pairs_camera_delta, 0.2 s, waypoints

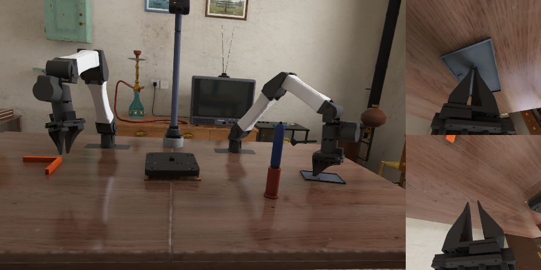R -437 49 887, 14 99 3, 66 -12 74, 18. L 439 149 1105, 0 98 17, 63 -13 77, 6. Camera 386, 7 -97 -23

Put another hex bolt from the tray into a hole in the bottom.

R: position x=+0 y=+0 z=+0 rotation rx=-0.1 ry=+0.0 rz=+0.0 | L: position x=-1 y=-1 z=+0 rotation rx=+0.2 ry=-1.0 rz=+0.0 grip=-2
